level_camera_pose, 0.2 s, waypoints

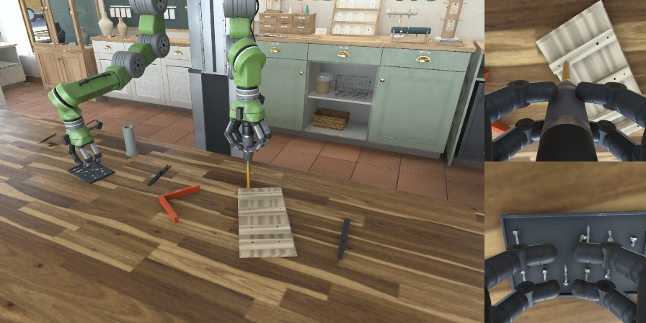R -552 563 1087, 5 100 7, 79 0 -61, 10, tips 18 -13 130, 18 13 131, -18 13 131, -18 -13 131. L 10 417 889, 0 100 0, 86 0 -51, 12, tips 19 15 129, 18 -14 129, -18 -12 130, -18 13 130. Base. Camera 589, -1 46 89, 100 1 0
R362641522505600507579500439010t500500500i500500500m500500500r500500500 L503604472500600500586500449012t500500500i500500500m500500500r500500500 B500500500

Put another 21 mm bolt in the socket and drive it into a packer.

L503605472500600500586500449000t500497498i503506496m503505497r503493496
